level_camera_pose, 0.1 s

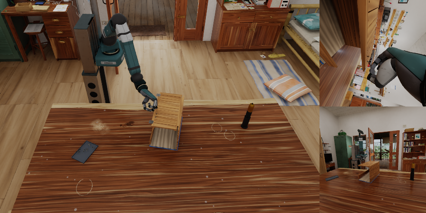R -55 1052 1061, -15 54 -83, 95 -14 -26, 0, tips 17 39 106, 19 52 108, 6 43 72. Base. Camera 1282, 1 69 73, 100 -1 0
R486763515485554417595486474000t500500500i500500500m500500500 B500500500

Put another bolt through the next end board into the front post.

R494763519489548413598488482000t500501499i500499499
